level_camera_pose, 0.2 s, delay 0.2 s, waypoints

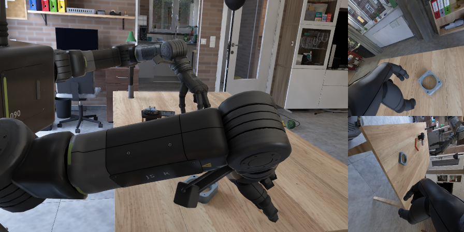R 168 285 406, 58 81 7, -25 10 96, 11, tips 15 29 125, 15 66 125, 6 43 74, -10 40 66, -21 39 60. L 73 278 911, 0 100 0, -75 0 66, 54, tips 15 -14 125, 24 -81 126, 6 -84 125, -10 -40 66, -22 -39 59. Base. Camera 536, 2 31 95, 100 -5 0
R542571351558581507475510596011t500500500i500500500m500500500r500500500l500500500 L518569478500600500425500566054t500500500i500500500m500500500r500500500l500500500 B500500500

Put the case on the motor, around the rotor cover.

R542571352558581507476509597011 L518575475500600499448501586039t500494500i500507500m500511500
